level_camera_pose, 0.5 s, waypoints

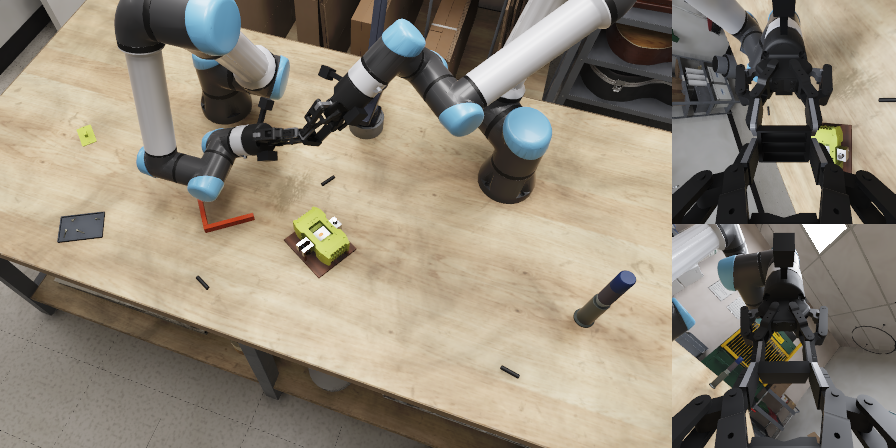R -93 944 788, 81 -51 -31, -59 -67 -45, 52. L -54 919 774, -65 72 -22, 59 67 45, 51. Camera 1221, -1 86 51, 100 1 0
R477736447581449469441433455052 L487730443435572478559567545051

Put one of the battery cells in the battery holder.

R472739448581449471441433455063 L489730442438577485569563535041
